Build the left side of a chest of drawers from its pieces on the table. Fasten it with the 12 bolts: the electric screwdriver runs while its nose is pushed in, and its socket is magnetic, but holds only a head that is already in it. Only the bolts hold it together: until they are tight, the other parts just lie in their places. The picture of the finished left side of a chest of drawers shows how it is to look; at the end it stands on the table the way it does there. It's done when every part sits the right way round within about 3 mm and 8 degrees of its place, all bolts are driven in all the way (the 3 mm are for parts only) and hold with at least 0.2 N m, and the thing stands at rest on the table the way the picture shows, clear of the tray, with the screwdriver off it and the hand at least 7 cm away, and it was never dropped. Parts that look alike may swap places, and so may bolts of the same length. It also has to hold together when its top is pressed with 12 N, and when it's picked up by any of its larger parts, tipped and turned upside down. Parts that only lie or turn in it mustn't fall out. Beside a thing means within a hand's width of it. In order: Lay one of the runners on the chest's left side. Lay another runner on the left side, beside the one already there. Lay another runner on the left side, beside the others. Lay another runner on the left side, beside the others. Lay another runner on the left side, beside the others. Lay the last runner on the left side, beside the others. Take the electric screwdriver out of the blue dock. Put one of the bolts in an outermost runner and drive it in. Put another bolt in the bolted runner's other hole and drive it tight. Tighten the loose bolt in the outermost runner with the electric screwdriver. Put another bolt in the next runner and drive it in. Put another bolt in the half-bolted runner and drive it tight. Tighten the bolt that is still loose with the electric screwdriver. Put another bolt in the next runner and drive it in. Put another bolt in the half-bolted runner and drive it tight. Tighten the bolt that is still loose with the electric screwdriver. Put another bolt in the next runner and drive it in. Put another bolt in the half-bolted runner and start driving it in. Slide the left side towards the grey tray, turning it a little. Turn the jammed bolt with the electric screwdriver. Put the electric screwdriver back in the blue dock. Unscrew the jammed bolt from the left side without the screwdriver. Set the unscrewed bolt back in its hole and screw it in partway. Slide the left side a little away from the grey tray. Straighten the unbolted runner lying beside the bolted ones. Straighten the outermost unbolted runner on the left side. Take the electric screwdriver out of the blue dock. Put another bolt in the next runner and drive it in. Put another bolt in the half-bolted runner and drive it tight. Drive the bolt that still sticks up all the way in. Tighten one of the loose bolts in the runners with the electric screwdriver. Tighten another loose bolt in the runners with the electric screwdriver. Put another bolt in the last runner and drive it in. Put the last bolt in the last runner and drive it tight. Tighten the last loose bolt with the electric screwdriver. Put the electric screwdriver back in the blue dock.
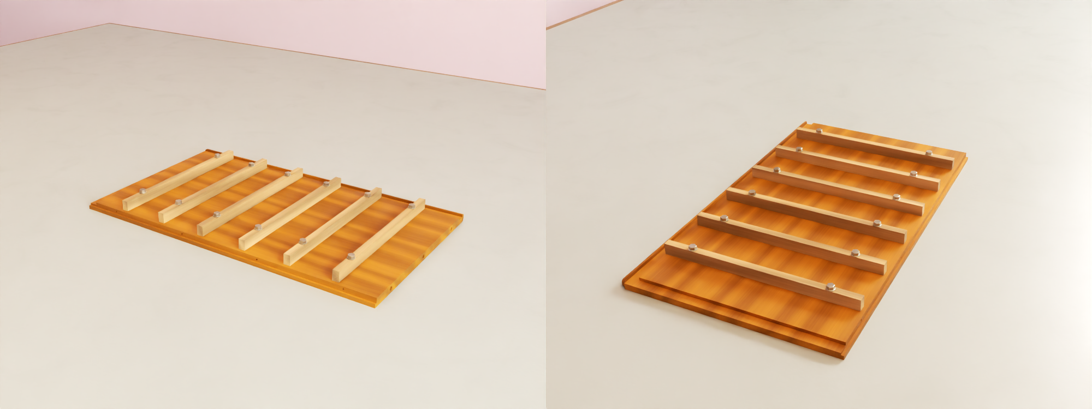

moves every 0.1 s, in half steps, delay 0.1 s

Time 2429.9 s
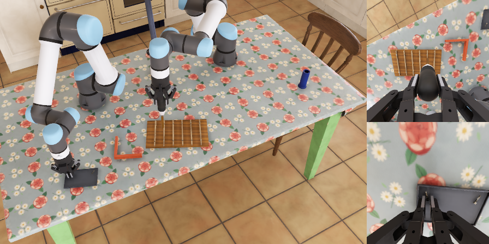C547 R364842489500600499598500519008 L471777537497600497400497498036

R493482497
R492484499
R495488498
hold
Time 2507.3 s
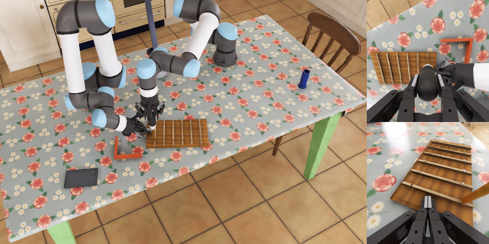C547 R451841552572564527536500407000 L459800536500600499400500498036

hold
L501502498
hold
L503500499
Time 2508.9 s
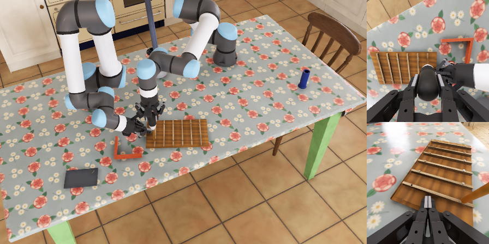C547 R451841552572564527536500407000 L459800536500600499400500498036

L499500502
hold
hold
hold
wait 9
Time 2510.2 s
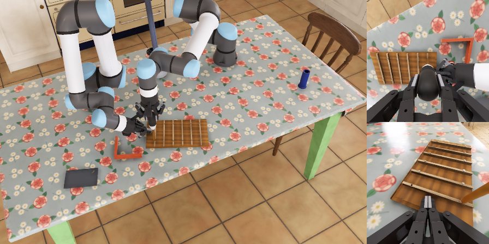C547 R451841552572564527536500407000 L459800536500600499400500498036

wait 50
L500506500
L500508500
L500510500
hold
L500510500
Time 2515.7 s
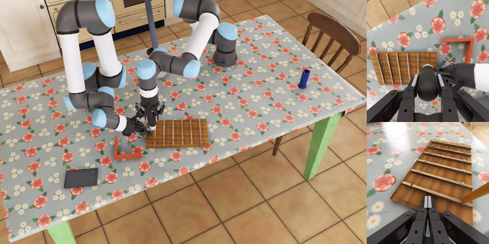C547 R451841552572564527536500407000 L459800536500600499400500498036

hold
L500510500
L500510500
hold
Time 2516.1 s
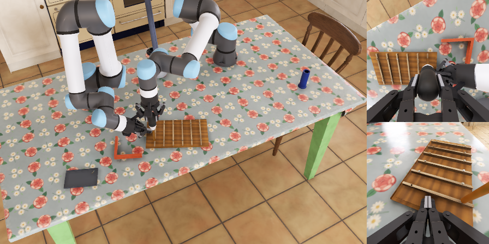C547 R451841552572564527536500407000 L459801536500600499400500498036

L500510500
hold
L500510500
hold
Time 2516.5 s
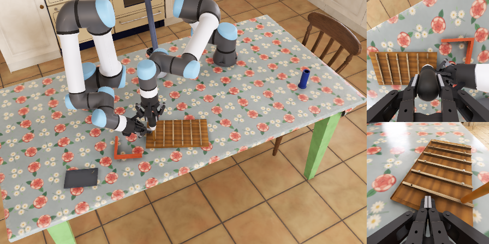C547 R451841552572564527536500407000 L459801536500600499400500498036

hold
hold
hold
hold
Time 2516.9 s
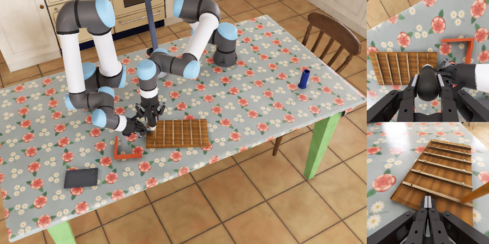C547 R451841552572564527536500407000 L459801536500600499400500498036

hold
hold
hold
hold
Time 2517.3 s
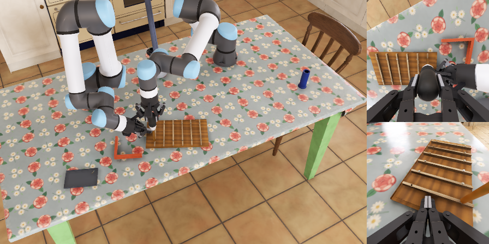C547 R451841552572564527536500407000 L459801536500600499400500498036

hold
hold
hold
hold
